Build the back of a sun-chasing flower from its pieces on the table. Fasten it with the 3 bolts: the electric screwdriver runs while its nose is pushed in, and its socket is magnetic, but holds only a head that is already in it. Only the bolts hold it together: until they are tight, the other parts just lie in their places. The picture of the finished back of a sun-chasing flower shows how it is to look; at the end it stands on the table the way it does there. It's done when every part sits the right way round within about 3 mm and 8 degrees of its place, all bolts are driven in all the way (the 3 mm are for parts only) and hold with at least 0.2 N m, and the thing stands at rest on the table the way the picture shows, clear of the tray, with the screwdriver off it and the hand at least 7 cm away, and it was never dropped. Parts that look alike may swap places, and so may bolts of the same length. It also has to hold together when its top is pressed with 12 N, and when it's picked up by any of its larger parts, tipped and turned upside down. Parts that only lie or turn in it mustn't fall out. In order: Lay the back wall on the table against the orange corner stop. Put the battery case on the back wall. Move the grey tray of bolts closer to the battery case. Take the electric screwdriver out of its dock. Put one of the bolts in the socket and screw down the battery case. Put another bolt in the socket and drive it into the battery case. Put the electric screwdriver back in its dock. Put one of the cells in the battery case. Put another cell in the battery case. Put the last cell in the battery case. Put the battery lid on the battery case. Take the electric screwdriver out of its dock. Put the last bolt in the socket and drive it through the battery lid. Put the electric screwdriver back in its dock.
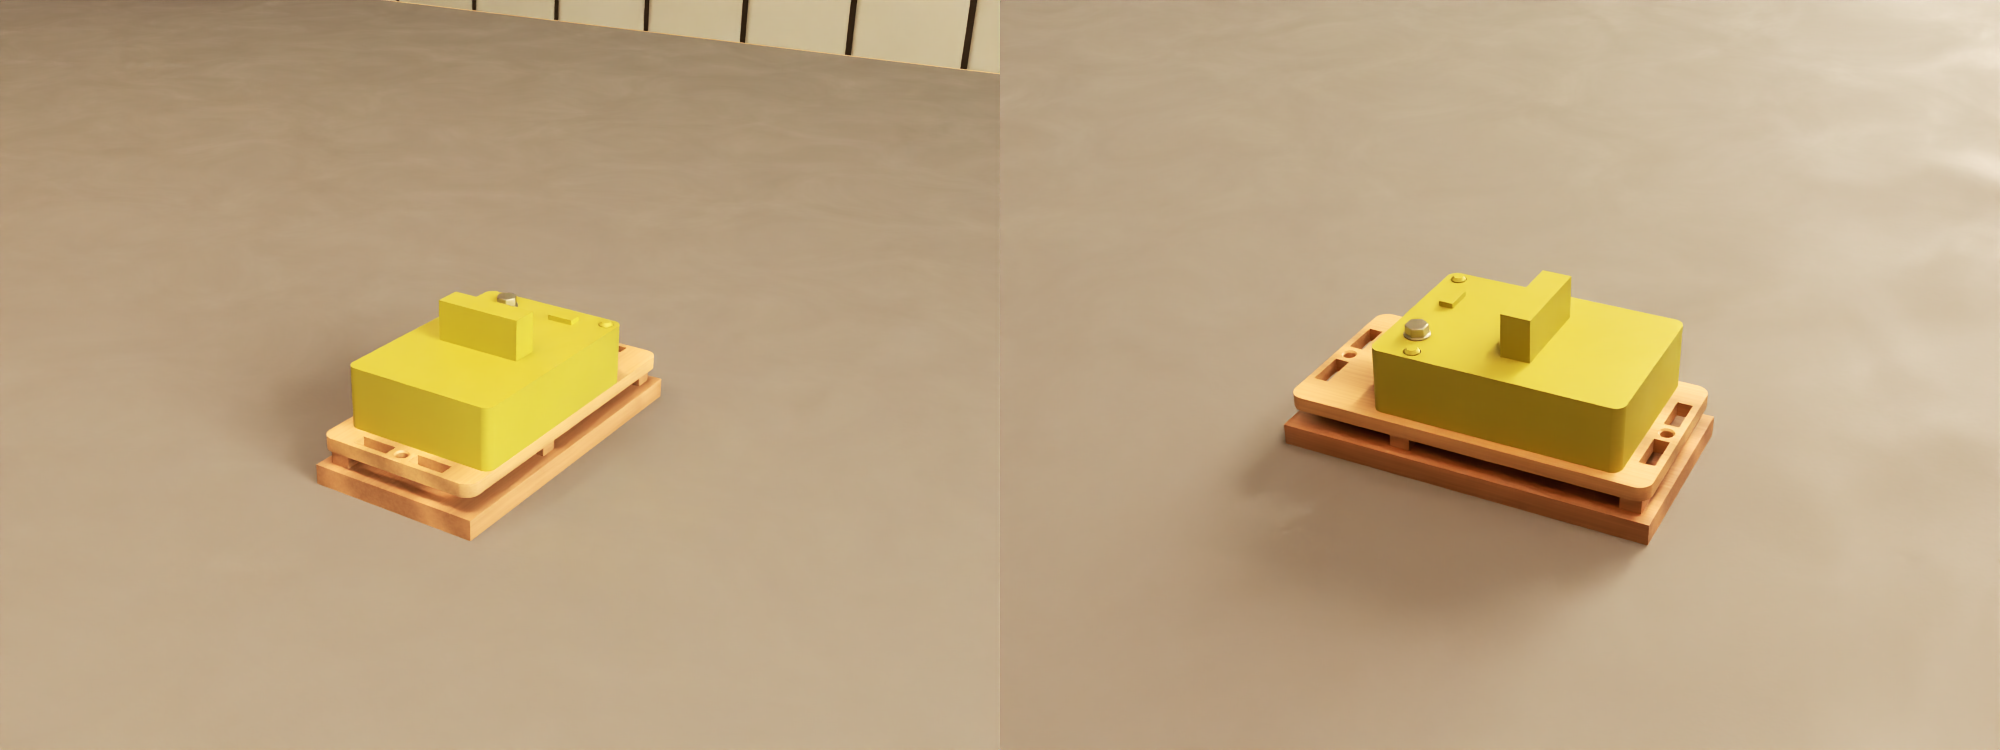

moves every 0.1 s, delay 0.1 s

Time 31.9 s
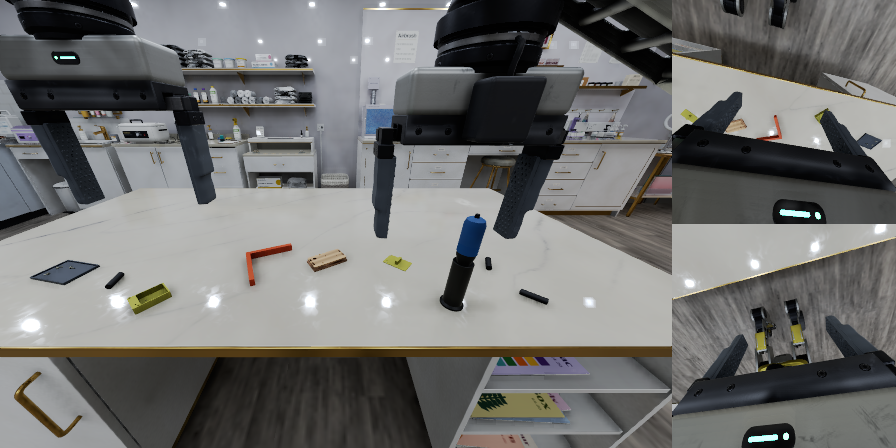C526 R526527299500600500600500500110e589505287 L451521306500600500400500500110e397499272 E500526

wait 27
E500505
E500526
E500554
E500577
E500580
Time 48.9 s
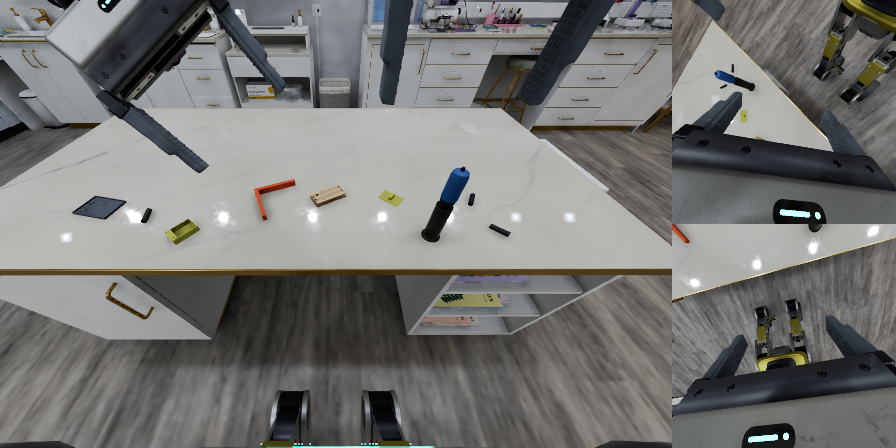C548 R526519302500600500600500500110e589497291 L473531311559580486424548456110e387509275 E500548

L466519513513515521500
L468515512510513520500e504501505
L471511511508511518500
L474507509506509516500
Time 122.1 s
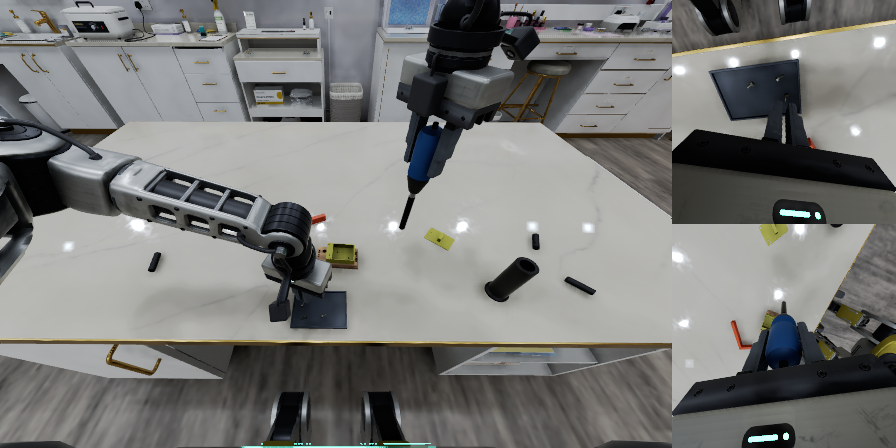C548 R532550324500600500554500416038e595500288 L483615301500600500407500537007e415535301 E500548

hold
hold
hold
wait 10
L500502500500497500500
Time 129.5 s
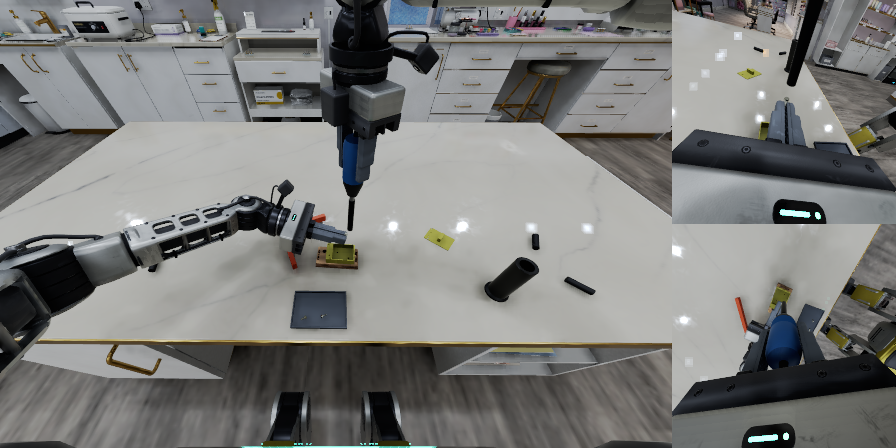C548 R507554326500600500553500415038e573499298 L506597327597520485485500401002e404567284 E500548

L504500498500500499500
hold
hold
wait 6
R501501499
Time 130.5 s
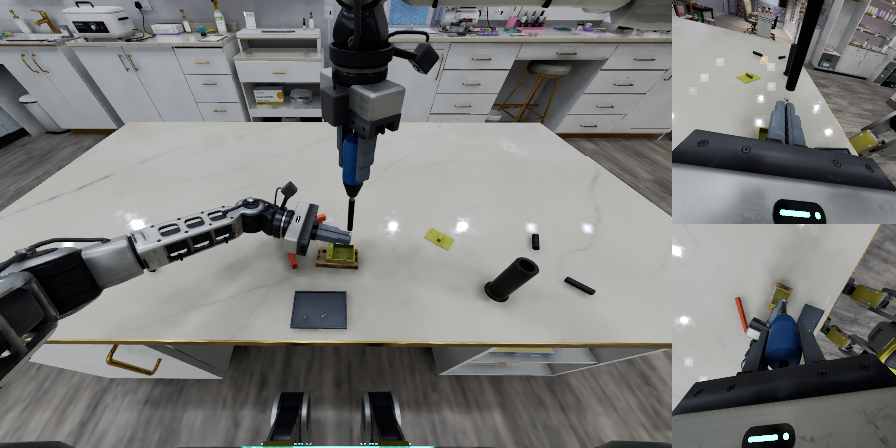C548 R507554326500600500553500415038e573499299 L508597326597518485485500401002e406568284 E500548

R501505499
R501508500
R501507500
R501505499
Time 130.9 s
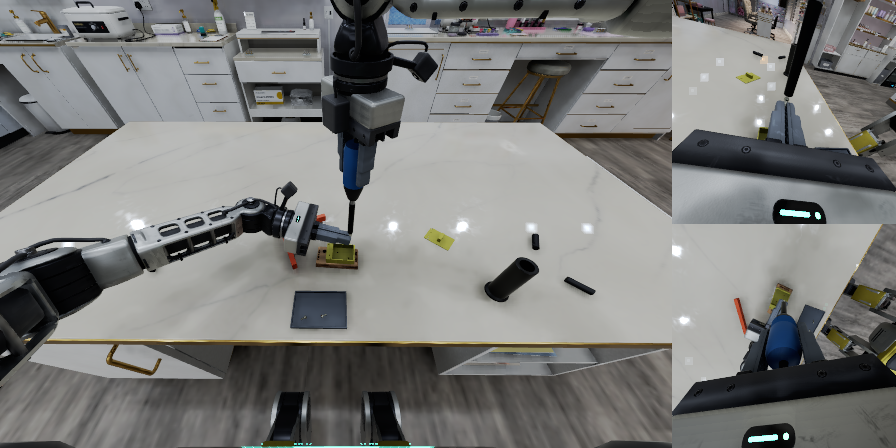C548 R507556326500600500553500415038e574500299 L508597326597518485485500401002e406568284 E500548

R501504499 L500499500
R500502500
hold
L500498500
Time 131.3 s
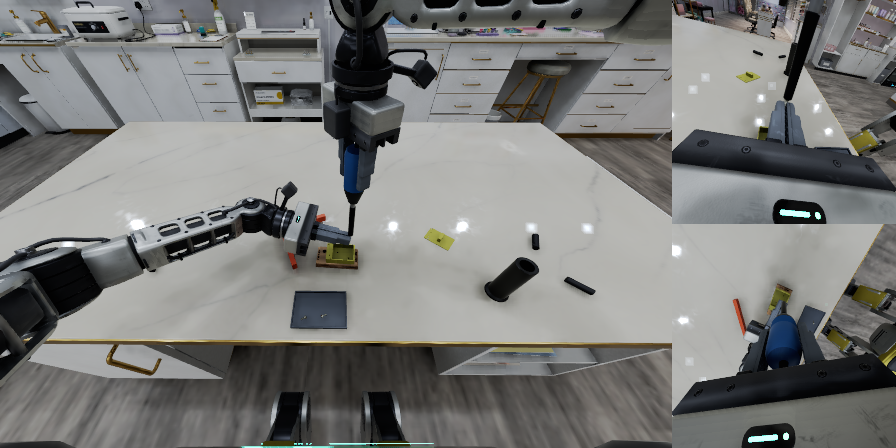C548 R507558326500600500553500415038e574501299 L508597326597518485485500401002e406568284 E500548

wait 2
R500501500500499500500
R500501500500491500500
R500501500500482500500e501501500
R500501499500477500500
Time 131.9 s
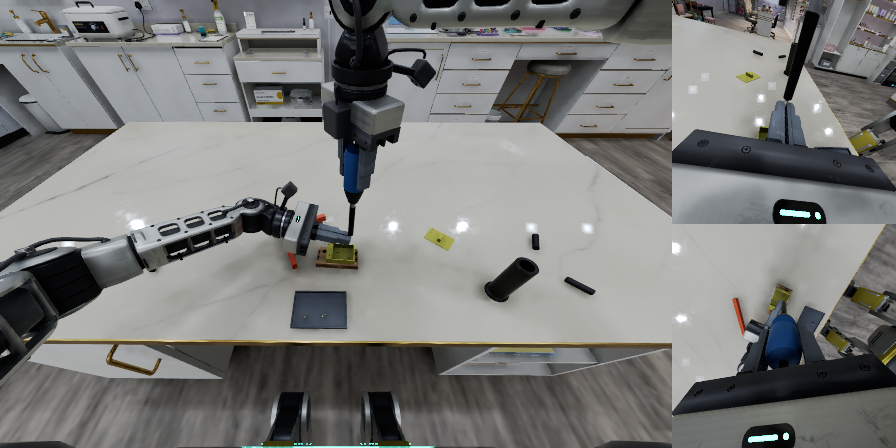C548 R507558326501600500557500418038e574501299 L507597326597519485485500401002e406568284 E500548

R500501499500476500500
R500501500500475501500
R500501500500475501500
R500501500500475500500
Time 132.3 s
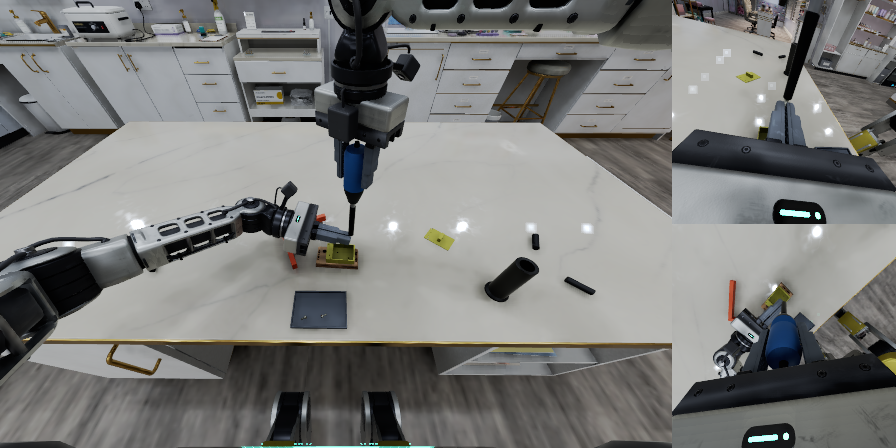C548 R507557326501600500582500443038e574502300 L507597326597518485485500401002e406568284 E500548

R500501499500475500500
R500501499500475500500
R500501500500475500500e501503501
R500501500499476500500
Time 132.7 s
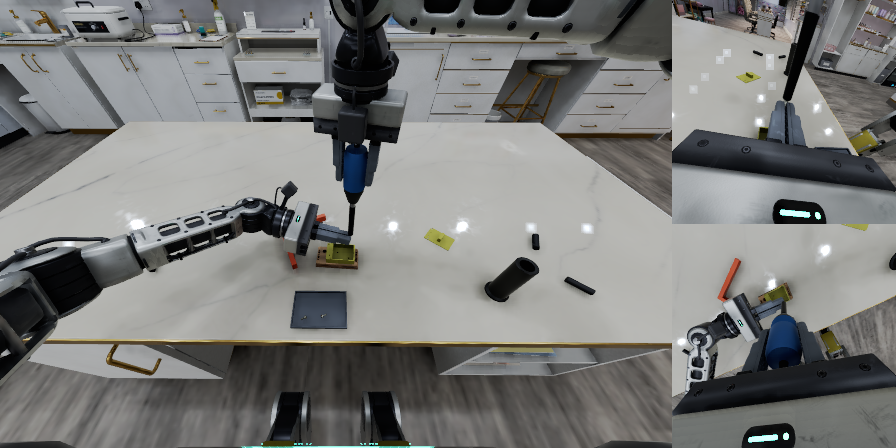C548 R507557326500600501597500476038e575505300 L508597326597518485485500401002e406568284 E500548

R500501500499476500500
R500501499500475500500
R500501499500475500500
R500501499500476500500
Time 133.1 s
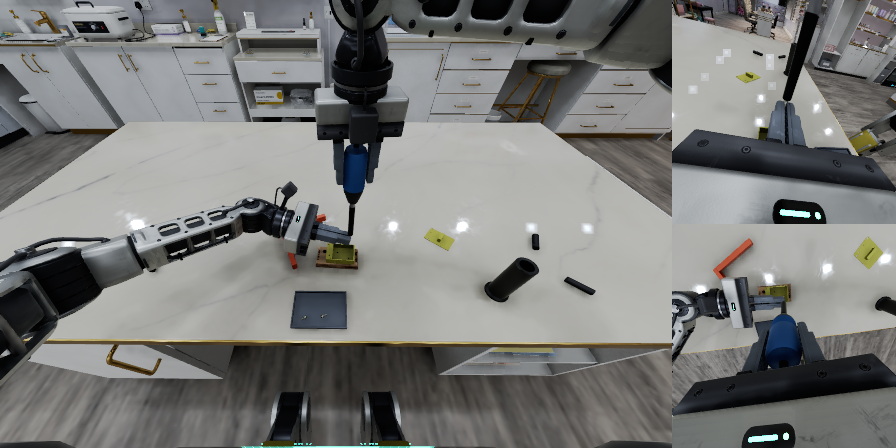C548 R507558326501600501599499513038e575506301 L508597326597518485485500401002e406568284 E500548

R500500499499477500500
R500500500
R500500500499500501500
R500500500500508501500
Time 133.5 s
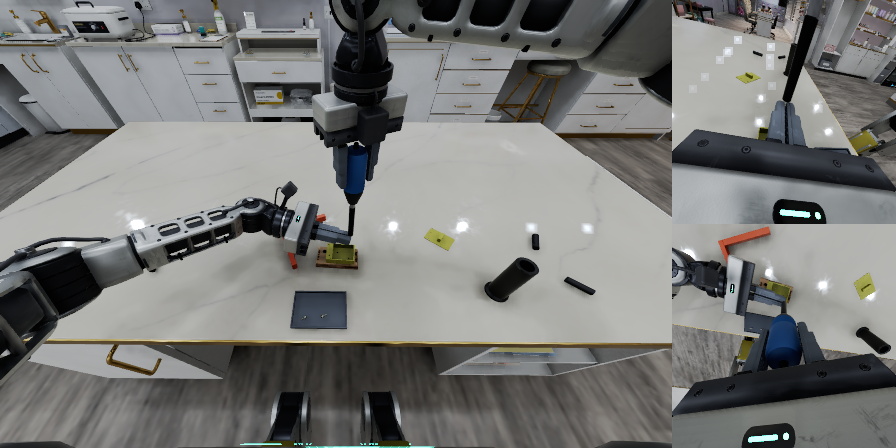C548 R507558326501600501591499541038e575508302 L508597326597518485484500401002e406568284 E500548

R500500499500509500500e500496498
R500500499500506500500
hold
hold
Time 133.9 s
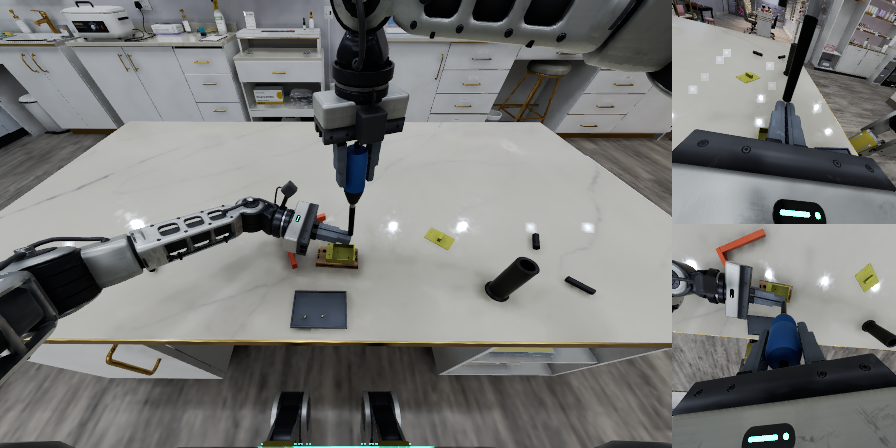C548 R507558326500600501595499532038e575507301 L508597326597518485484500401002e406568285 E500548

hold
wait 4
R500500500499507500500
R499500499499517500500
R499500499500523500500
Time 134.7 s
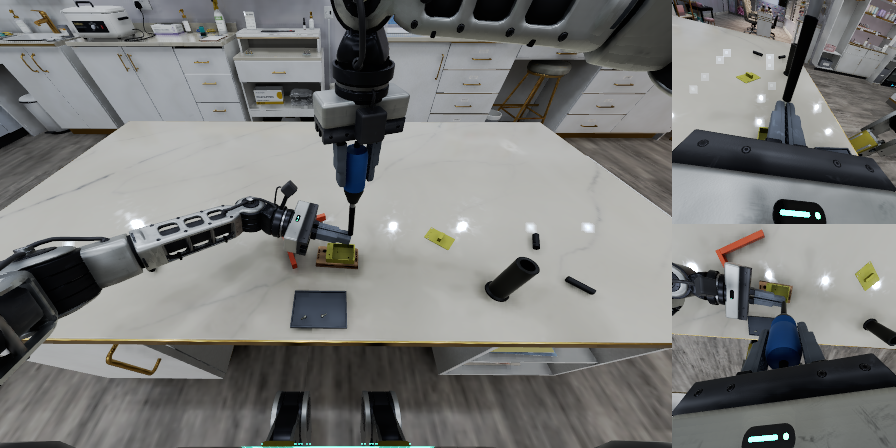C548 R507558326500600501596500528038e575506301 L508597326597518485484500401002e406568285 E500548

R499500500500524500500
R500500501499524501500
R501500501499524501500
R501499500500525501500e501494498
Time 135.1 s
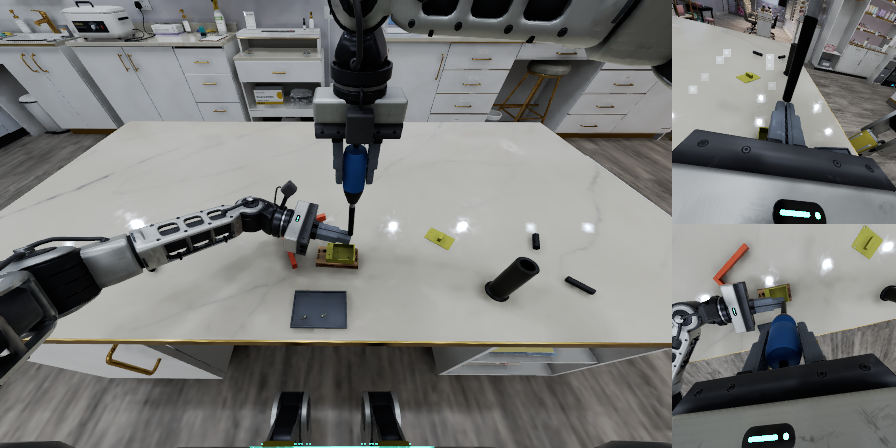C548 R507558326501600501600499493038e575505301 L507597326597518485484500401001e406568284 E500548

R501499499500525500500
R500500499500524500500
R499501499500524500500
R499500500500525500500
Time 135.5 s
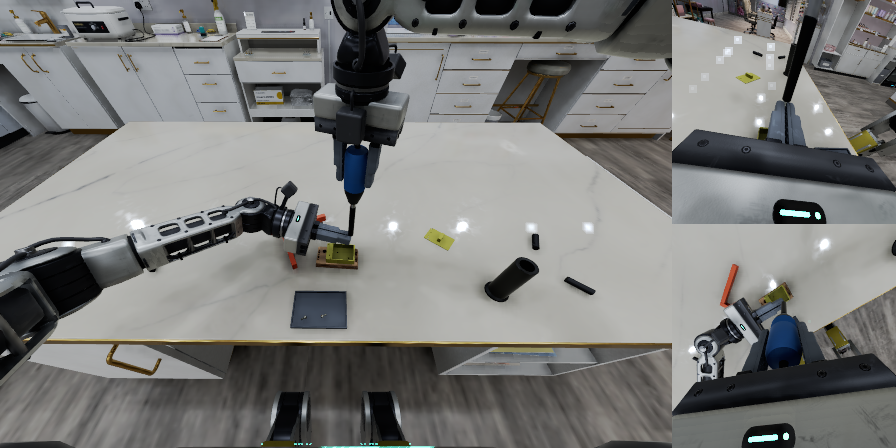C548 R507558326500600501591500458038e575504300 L508597326597518485484500401002e406568284 E500548

R499500500499525500500
R499500500499524500500e498494498
R500500500500524500500
R500499500500524500500
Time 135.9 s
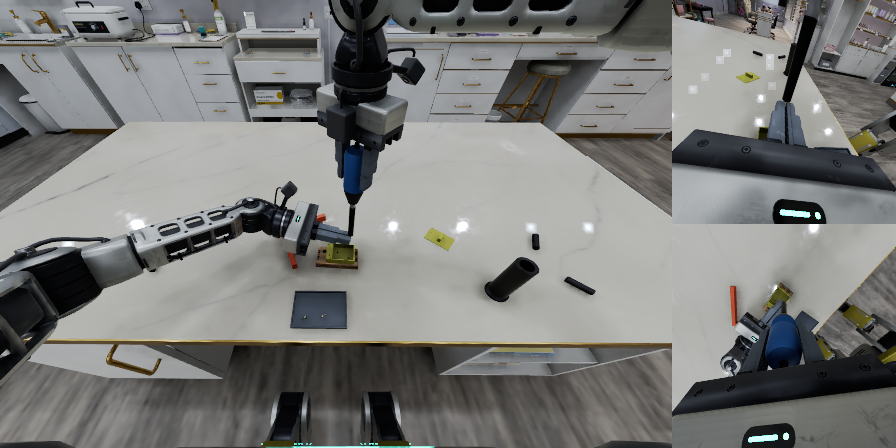C548 R507558326501600500569500428038e574502299 L507597326597518485484500401002e406568284 E500548

R501499500500524500500
R501500500500516500500
R500500500500503500500
R500500500500493500500
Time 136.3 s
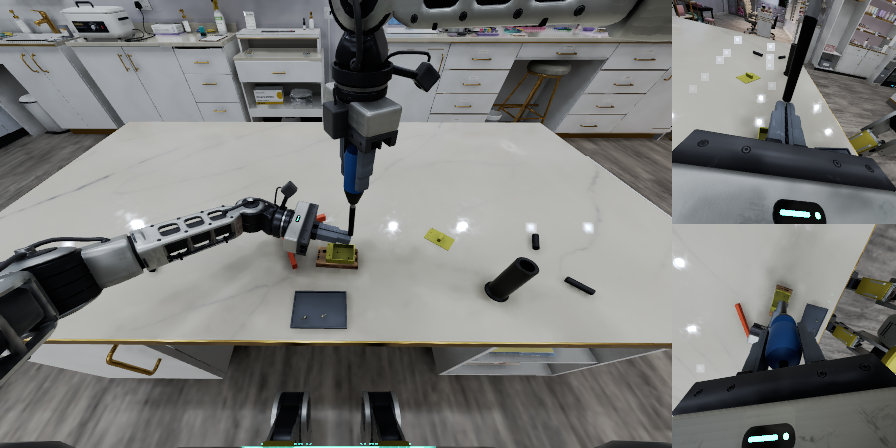C548 R507558326500600501544500410038e574500299 L508597326597518485484500401002e406568284 E500548

R500500500500490500500
R500500499500493500500
hold
R500499500500499500500
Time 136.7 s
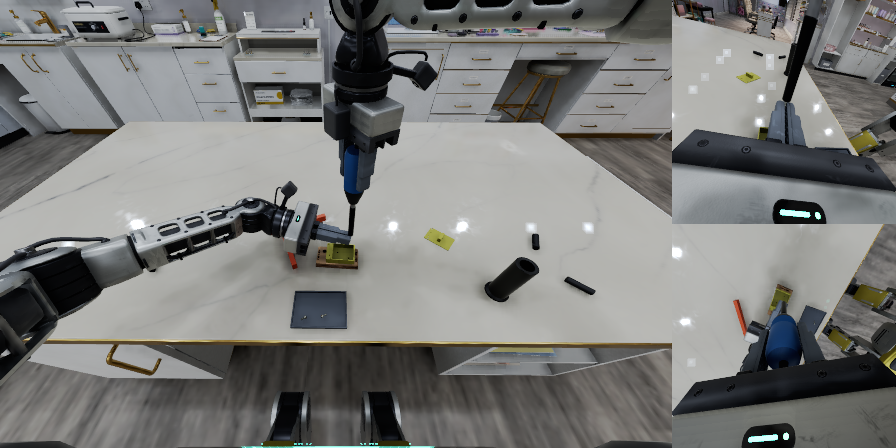C548 R507558326500600501552500415038e574501299 L508597326597518485485500401002e406568284 E500548

hold
R500500500
hold
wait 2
L500500500500500500540
